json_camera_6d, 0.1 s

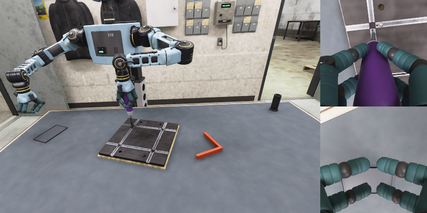R -720 39 963, 5 89 46, 35 -45 82, 6, tips 19 -11 109, 19 11 109, -19 11 109, -19 -11 109. L -163 -10 864, 7 87 49, 92 13 -37, 8, tips 21 11 130, 19 -13 130, -19 -6 128, -19 9 128. Base. Camera 548, -5 -89 -46
{"right": {"position": [-0.720, 0.039, 0.963], "rotation": [-0.936, -0.117, 0.331, 0.347, -0.449, 0.823], "gripper": 0.006, "thumb": [0.019, -0.011, 0.109], "index": [0.019, 0.011, 0.109], "middle": [-0.019, 0.011, 0.109], "ring": [-0.019, -0.011, 0.109]}, "left": {"position": [-0.163, -0.010, 0.864], "rotation": [0.386, -0.477, 0.790, 0.920, 0.130, -0.371], "gripper": 0.008, "thumb": [0.021, 0.011, 0.130], "index": [0.019, -0.013, 0.130], "middle": [-0.019, -0.006, 0.128], "ring": [-0.019, 0.009, 0.128]}, "base": [0.000, 0.000, 0.000]}

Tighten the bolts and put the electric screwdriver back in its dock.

{"right": {"position": [-0.720, 0.039, 0.963], "rotation": [-0.936, -0.117, 0.331, 0.347, -0.449, 0.823], "gripper": 0.006, "thumb": [0.019, -0.011, 0.109], "index": [0.019, 0.011, 0.109], "middle": [-0.019, 0.011, 0.109], "ring": [-0.019, -0.011, 0.109]}, "left": {"position": [-0.163, -0.006, 0.866], "rotation": [0.386, -0.476, 0.790, 0.919, 0.129, -0.371], "gripper": 0.000, "thumb": [0.018, -0.002, 0.124], "index": [0.019, 0.008, 0.119], "middle": [-0.019, 0.008, 0.120], "ring": [-0.019, -0.008, 0.120]}, "base": [0.000, 0.000, 0.000]}
